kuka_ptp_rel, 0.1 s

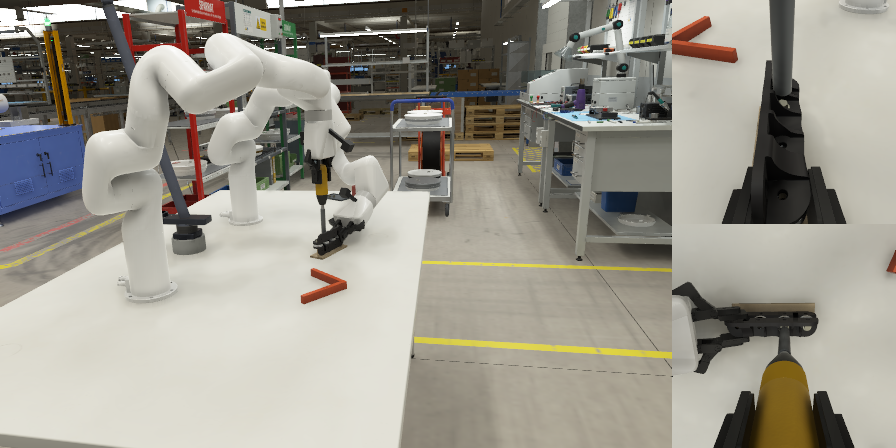R joints 148 -31 -92 108 -32 73 -91, 427 5 238, 1 0 -100, -39 -92 0, 35. L joints 28 41 -25 114 76 90 -157, 457 78 42, -36 -85 -38, -92 39 0, 28. Camera 764 -1432 507, -20 94 -27, 98 19 -4

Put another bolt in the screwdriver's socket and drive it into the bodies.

R: PTP_REL {A1 -0.21, A2 0.20, A3 0.46, A4 -0.57, A5 0.32, A6 0.68, A7 -0.19}
R: GRIP(0.4)
L: PTP_REL {A1 0.05, A2 -0.41, A3 -0.07, A4 0.17, A5 -0.14, A6 0.01, A7 0.21}
L: GRIP(43.8)
